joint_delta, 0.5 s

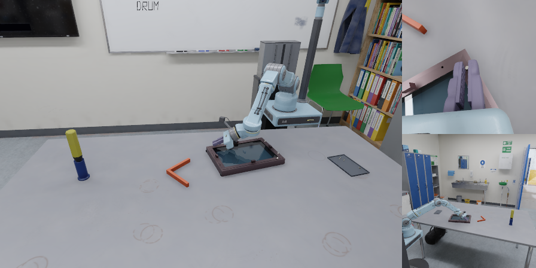R joints 39 63 0 68 -99 59 -76, 532 -571 810, -17 -85 -50, -98 18 3, 6. Torso joints 431. Base. Camera 1537 -765 1414, -87 11 -48, 12 99 0

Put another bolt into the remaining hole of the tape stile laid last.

R500502499501498499505494 B500500500
